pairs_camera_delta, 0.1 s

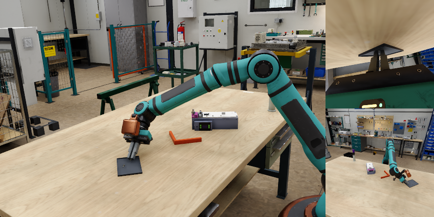R -133 203 1315, -24 83 -51, 94 6 -35, 6. Base. Camera 1361, -5 -95 -30

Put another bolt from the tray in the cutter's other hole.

position x=+0 y=-5 z=-1 rotation rx=+0.3 ry=+0.7 rz=-0.5 grip=-6 | base forward=+0 left=+0 turn_left=+0.0
